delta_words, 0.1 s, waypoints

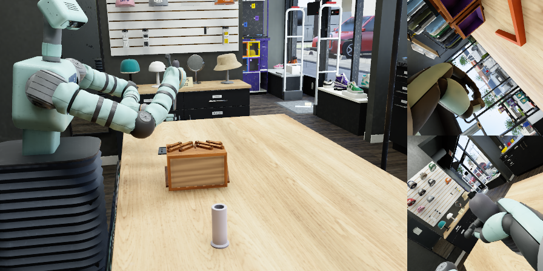R -156 177 1693, -65 -4 76, 75 9 65, 0, tips 11 47 98, 17 25 96, 5 35 64. L -129 367 1613, 81 18 56, -57 0 82, 0, tips 15 -34 90, 16 -44 92, 5 -37 59. Base. Camera 543, -1 27 96, 100 3 0

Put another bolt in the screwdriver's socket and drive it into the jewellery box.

R left 1 up 3 near 10 ccw 4t508512494i502492495m500500497 L left 1 away 1 tipaway 0t500499499i500502499m500500500 B500501500
